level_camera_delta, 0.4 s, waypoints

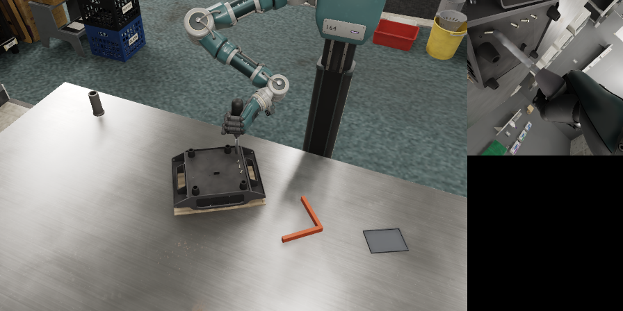R -46 801 931, -99 13 0, 4 29 -96, 0, tips 37 64 103, 19 34 73, 5 33 74, -9 29 71, -21 27 70. Base. Camera 1010, 0 71 70, 100 -1 0

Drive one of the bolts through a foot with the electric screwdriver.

R503500509500523500500t498510494i501508478m500508477r499510475l498512475
